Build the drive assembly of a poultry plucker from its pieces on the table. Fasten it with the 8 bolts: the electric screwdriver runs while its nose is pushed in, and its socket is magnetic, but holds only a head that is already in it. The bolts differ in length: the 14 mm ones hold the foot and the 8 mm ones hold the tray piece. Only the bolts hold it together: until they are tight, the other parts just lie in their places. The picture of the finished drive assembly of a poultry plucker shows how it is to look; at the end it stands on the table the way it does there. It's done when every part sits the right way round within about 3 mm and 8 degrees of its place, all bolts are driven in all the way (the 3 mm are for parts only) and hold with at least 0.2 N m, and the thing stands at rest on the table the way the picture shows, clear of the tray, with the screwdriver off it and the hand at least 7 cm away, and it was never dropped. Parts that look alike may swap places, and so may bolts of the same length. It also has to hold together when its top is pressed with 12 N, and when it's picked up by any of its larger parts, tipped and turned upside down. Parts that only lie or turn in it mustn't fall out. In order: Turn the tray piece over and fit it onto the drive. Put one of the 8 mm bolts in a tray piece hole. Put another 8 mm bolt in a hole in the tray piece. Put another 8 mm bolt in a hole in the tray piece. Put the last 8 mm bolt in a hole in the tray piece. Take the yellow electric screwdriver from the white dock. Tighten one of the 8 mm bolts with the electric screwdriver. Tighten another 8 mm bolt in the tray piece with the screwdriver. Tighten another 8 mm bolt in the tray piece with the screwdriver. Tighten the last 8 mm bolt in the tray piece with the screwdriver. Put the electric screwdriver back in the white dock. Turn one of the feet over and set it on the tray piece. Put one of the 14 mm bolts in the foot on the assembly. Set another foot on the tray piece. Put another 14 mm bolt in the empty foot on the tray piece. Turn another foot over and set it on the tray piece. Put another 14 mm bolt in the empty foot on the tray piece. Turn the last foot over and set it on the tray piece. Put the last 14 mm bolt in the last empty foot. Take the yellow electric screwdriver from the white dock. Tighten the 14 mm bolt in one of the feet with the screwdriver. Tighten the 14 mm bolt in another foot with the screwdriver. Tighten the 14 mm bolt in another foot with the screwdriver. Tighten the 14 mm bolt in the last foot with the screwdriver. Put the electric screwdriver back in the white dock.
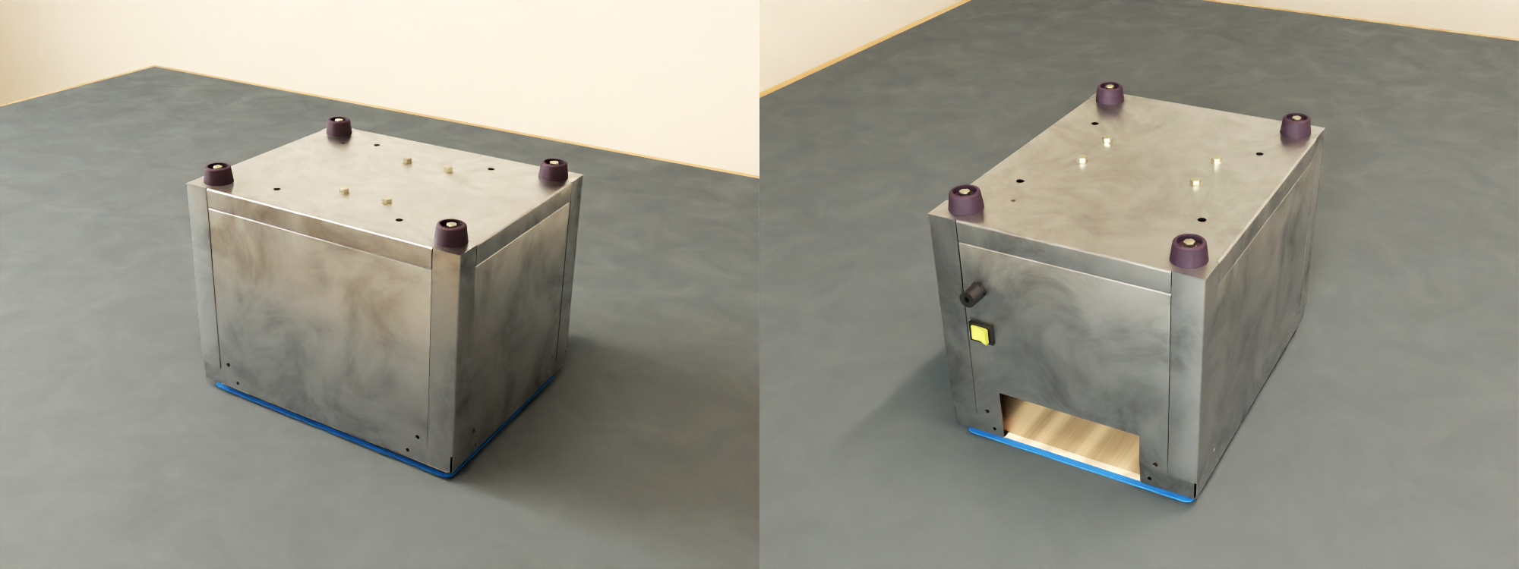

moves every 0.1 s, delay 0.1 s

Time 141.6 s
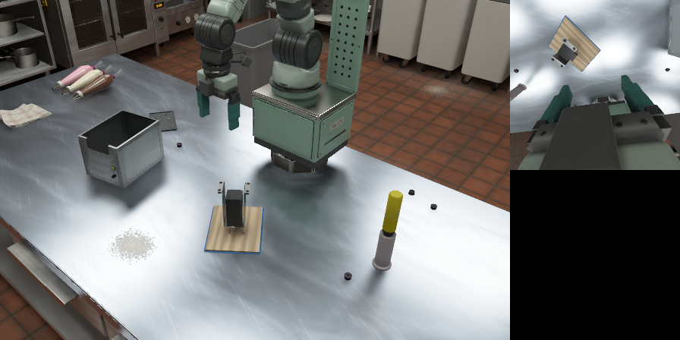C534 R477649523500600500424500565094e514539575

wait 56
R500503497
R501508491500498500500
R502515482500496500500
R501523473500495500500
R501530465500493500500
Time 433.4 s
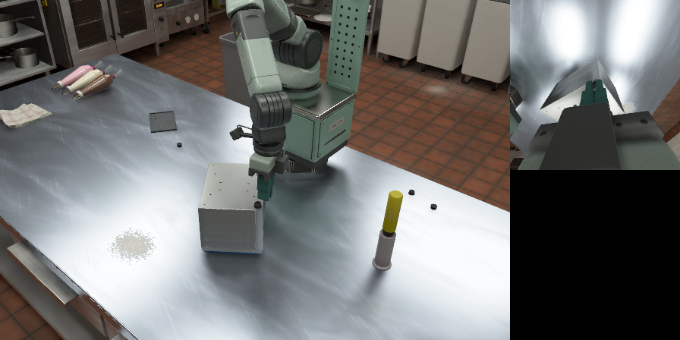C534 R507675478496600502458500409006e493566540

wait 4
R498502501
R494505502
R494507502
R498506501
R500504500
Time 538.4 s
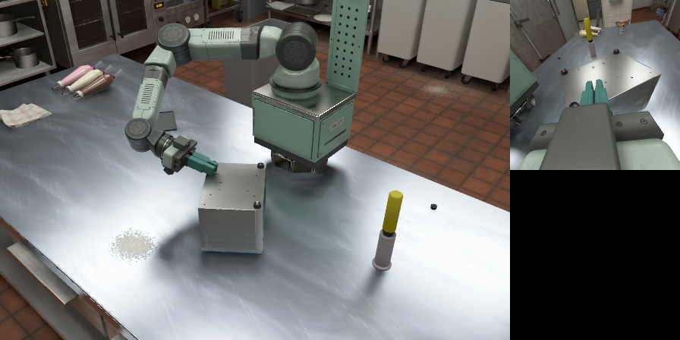C534 R475677512589524461460500408006e440623605

R501484506512500527500
R501492509514500531500
R501498511515500533500
R501500511515500534500
R501500511516500534500
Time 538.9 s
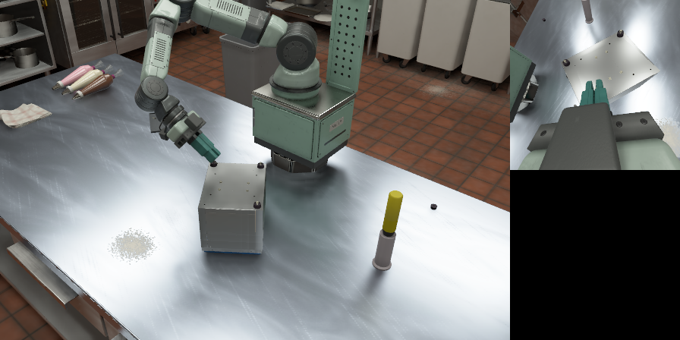C534 R475672516566569471460500408006e447589601

R502500511516500535500
R501502511516500534500
R501503510515500533500
R501505508512500526500
R501507505507500516500
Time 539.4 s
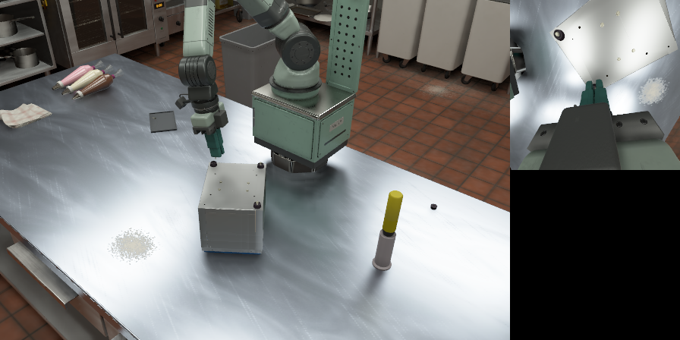C534 R476673522512599495460501408006e477555579

R500507503503500508500
R500504501
hold
hold
hold
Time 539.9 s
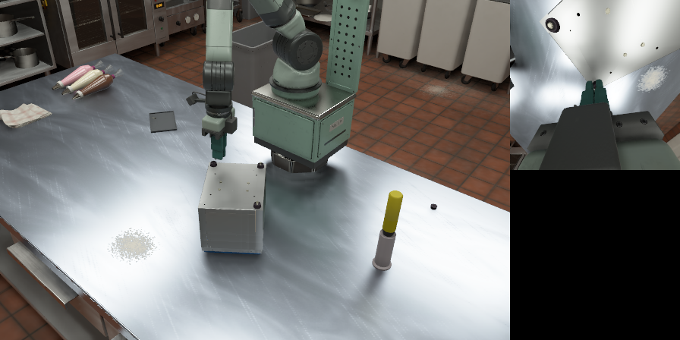C534 R476676523496600501460500408006e486551570

hold
R500500500
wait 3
R498502500
R495505501
R495506502
R497506501
R499505500
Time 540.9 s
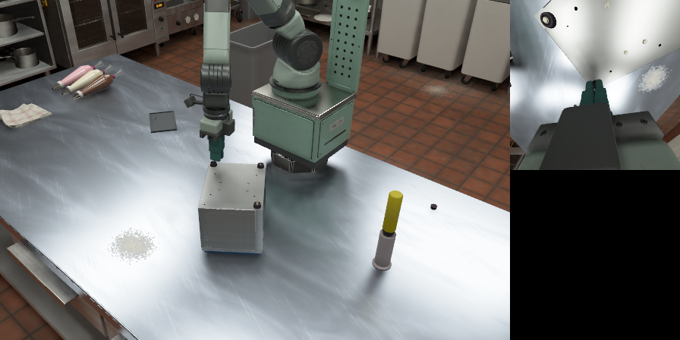C534 R475677523496600502460500408006e484553570

hold
R499501500
hold
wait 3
R500500500501500500500
R501500499
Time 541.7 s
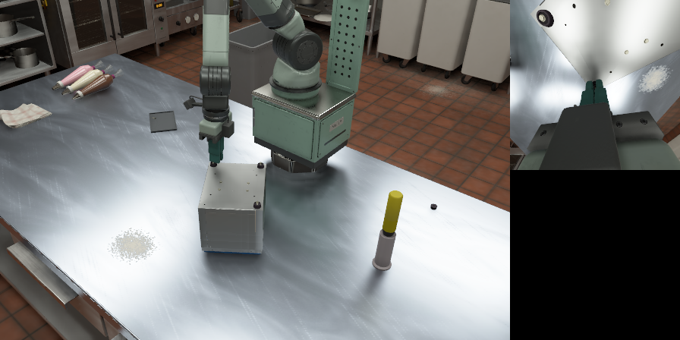C534 R474679523496600501460500408006e484553569

hold
R500502500
hold
R500502500
hold
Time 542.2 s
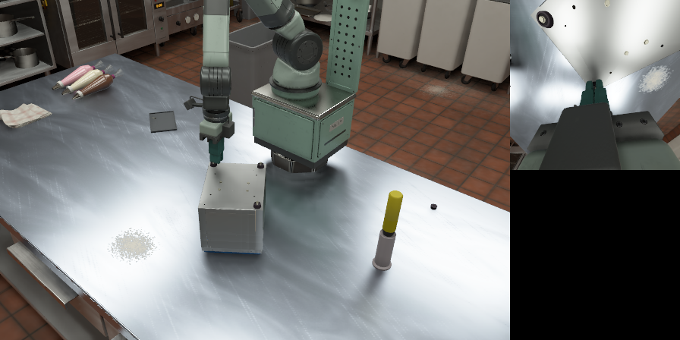C534 R474679523496600502460501408006e484554568

hold
hold
hold
R500500500500501500500
R499498500
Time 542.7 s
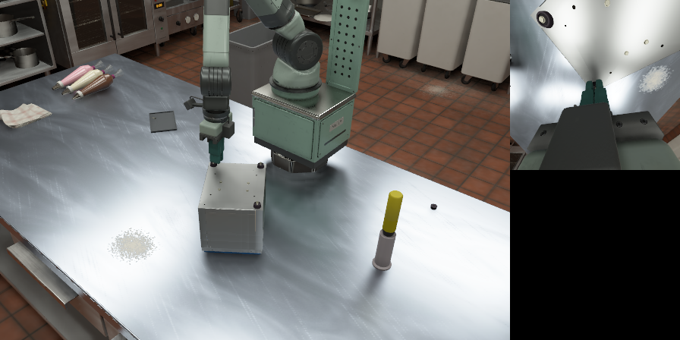C534 R474679523496600503460501409006e484554568

R499499500
R500501500
R501502500
R501502500
hold
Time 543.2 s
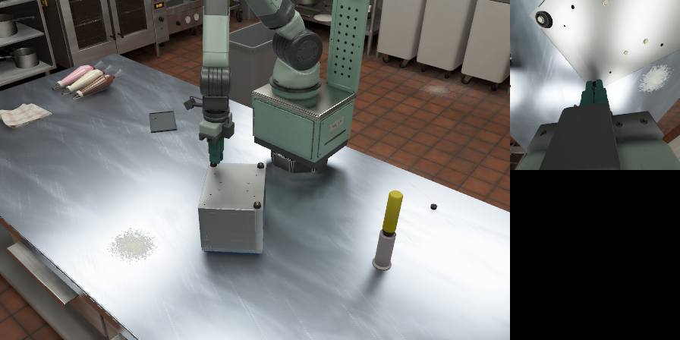C534 R474679523496600503459501409006e484554568

R501502501
hold
hold
R500502501500500500500
hold
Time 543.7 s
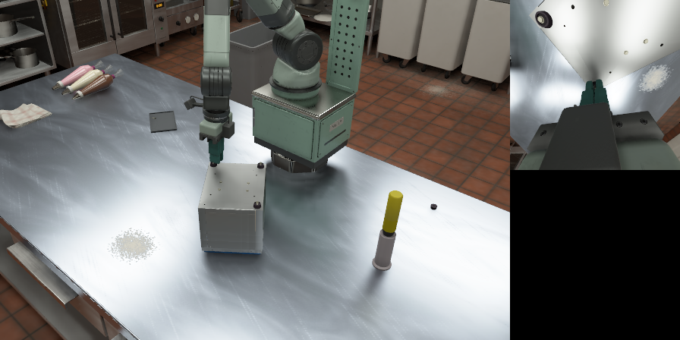C534 R474679523495600502459500409006e484553568

hold
R500502500
hold
R501502500
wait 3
R501503500
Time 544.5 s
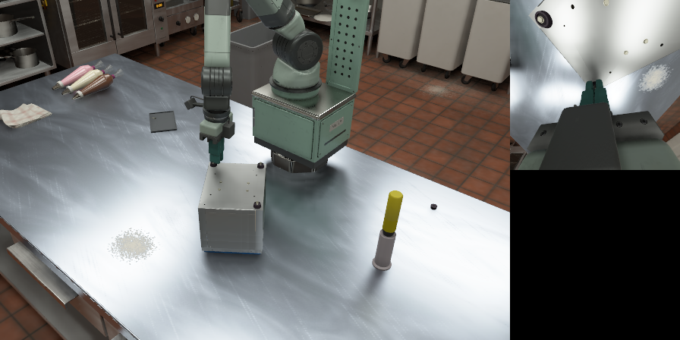C534 R474679523495600502459500409006e484553568

hold
R500504501
hold
hold
hold
